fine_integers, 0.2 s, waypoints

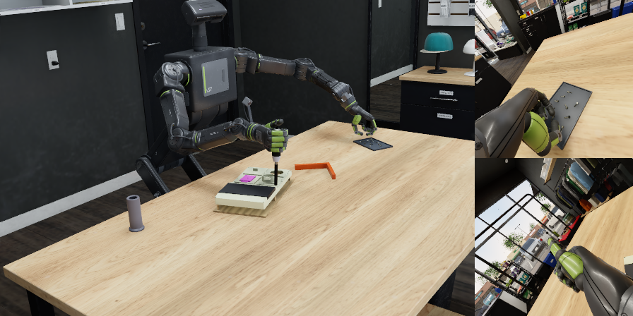R 741 -331 227, 88 48 -1, 48 -88 1, 0, tips 66 95 80, 22 39 76, 5 35 73, -11 34 72, -29 44 76. L 644 323 28, 12 -24 -96, -86 -51 2, 2, tips 18 -34 106, 19 -59 108, 7 -44 74, -10 -40 66, -21 -39 59. Base. Camera 1712 -1724 731, -62 71 -32, 76 64 -6
74139,-33104,22730,-19464,-5113,-19401,0,6609,9493,7969,2211,3947,7610,469,3538,7317,-1088,3427,7181,-2861,4447,7568,64421,32339,2795,25880,-14714,3368,225,1780,-3428,10639,1866,-5947,10780,653,-4360,7377,-991,-4002,6599,-2148,-3890,5906,0,0,0

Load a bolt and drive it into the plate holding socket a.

74126,-33138,22185,-19438,-4981,-19395,0,6403,9560,7954,2236,4066,7133,477,3811,6776,-1097,3500,6845,-2867,4435,7447,64441,32329,2782,25881,-14714,3365,194,1781,-3435,10638,1862,-5953,10777,652,-4362,7354,-997,-4022,6565,-2133,-3891,5911,-3,4,0
